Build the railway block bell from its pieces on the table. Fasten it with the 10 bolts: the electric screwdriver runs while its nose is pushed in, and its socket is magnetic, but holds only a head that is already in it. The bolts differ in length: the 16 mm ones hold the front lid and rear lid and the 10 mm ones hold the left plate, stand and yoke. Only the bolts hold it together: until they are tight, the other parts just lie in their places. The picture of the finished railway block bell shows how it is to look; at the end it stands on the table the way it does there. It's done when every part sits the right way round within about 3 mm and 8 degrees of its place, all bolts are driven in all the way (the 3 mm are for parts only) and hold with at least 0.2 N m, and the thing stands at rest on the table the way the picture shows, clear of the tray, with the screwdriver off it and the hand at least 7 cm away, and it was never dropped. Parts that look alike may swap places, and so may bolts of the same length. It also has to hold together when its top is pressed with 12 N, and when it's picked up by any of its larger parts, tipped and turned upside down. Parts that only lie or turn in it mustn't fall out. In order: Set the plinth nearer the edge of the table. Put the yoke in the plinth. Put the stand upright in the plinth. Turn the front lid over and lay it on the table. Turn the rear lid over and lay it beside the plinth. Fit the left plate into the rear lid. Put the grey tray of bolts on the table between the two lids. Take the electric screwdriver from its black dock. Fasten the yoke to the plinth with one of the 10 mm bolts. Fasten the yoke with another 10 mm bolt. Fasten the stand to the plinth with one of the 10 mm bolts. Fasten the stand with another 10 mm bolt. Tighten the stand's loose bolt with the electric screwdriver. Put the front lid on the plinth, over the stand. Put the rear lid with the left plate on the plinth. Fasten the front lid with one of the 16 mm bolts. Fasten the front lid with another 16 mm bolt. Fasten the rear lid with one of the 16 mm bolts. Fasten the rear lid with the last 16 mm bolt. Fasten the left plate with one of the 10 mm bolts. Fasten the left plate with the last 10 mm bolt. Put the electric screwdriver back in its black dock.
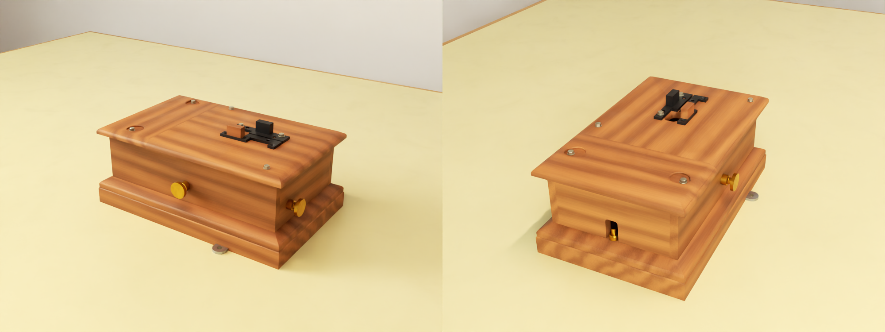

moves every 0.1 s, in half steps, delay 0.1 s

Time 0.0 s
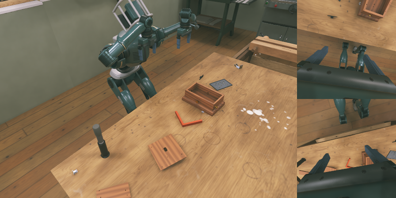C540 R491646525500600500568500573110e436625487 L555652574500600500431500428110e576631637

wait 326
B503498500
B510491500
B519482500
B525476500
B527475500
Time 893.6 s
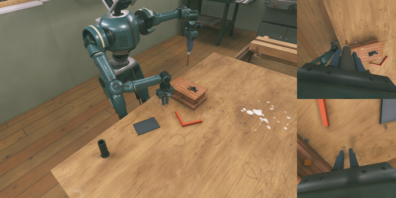C540 R517719493500600500410500457016e443669477 L565654566500600501528501404035e558614639

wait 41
R500500500500498500500
R500498500500492500500
R501498498500480500500
R501496498500464500500
R499496497500450500500
R499496497500440500500
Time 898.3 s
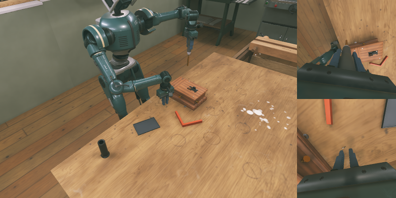C540 R517719492500600500417500444016e444668475 L565654566500600501528501404035e558614639

R502494496500436500500
R503494499500436500500
R501494498500438500500e503490488
R501494498500438500500 Le500494500
R501494498500436500500
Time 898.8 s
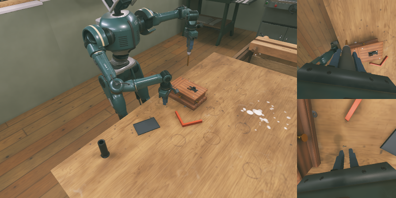C540 R517718492501600500460500408016e445663471 L565654566500600501528501404035e558615639

R501494498500436500500
R499496497500436500500e502492486
R501494498501436498500
R503496499500436500500
R503494499500436500500
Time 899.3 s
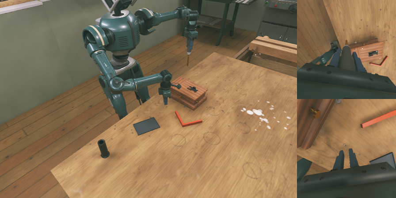C540 R517717491501600500517500402016e445660468 L565654566500600501528501404035e558615639

R501494498500438500500
R501496498500444500500
R501500498500452500500
R500516500500464500500
R500528500500478500500
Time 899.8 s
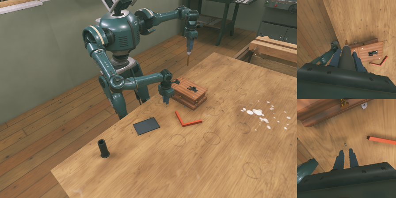C540 R518715491501600500565499424016e447655466 L565653566500600501528501404035e559615639

R500528500500490500500
R498520499
hold
R500504500
hold
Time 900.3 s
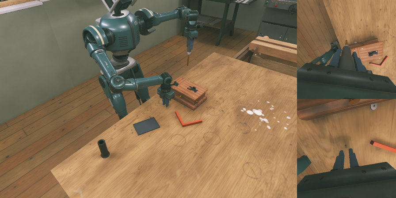C540 R517721491501600500573499431016e447657467 L565654566500600501528501404035e559615639

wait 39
R500502500502500501495
R500510500502498501500
R500520500500498500493
R500528500500498500500
R500526500500498500500
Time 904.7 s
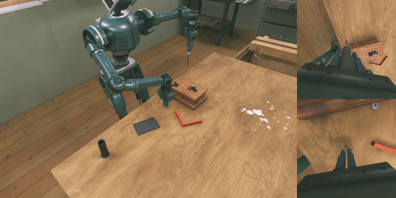C540 R518723491500600500573500432007e447657468 L565654566500600501528501404035e559615639

R499518502
R499510502
hold
hold
R500502500500500500493
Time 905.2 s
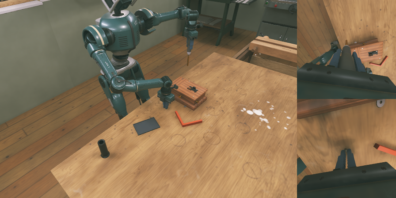C540 R518727491500600500574500432007e447659469 L565653566500600501528501404035e559615639

hold
hold
hold
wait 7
L499498497
R498492499 L493498490e503492493
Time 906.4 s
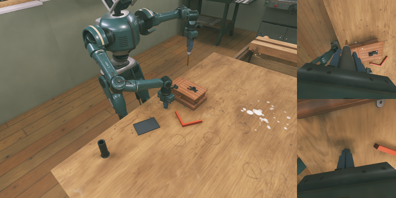C540 R518727491500600500574500432002e447659469 L565654566500600501528501404035e558615639

R498480499e495496496 L485496480
R499460502504500495500 L467494461
R499452506511500490500 L454494442e524494443
R499454508522500479500 L443492426
R496466514534500469500 L436494418
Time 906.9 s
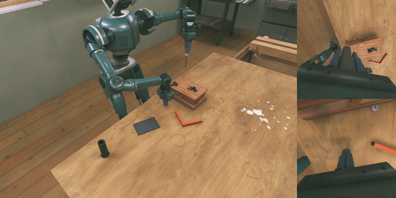C540 R518719491506600506574500432002e442657465 L557653556500600501528501404035e563613627

R494470517541502462500 L431494414
R495468520543502458500 L431492414e514486397
R494466519546500457500 L431492414
R494466519547500455500 L432492417
R495462515547500455500 L433490415
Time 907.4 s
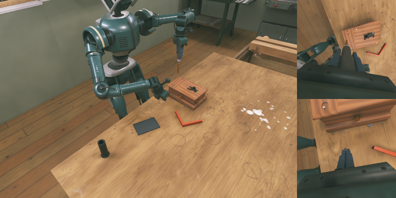C540 R516710496539582541573500432002e419664460 L539651534500600501528501404035e567610599

R493464516547500455500 L432492417
R493462516546500457500 L432494417
R492462514543502458500 L432494417
R491466509538502465500 L436494423
R492474507531500470500 L445494431
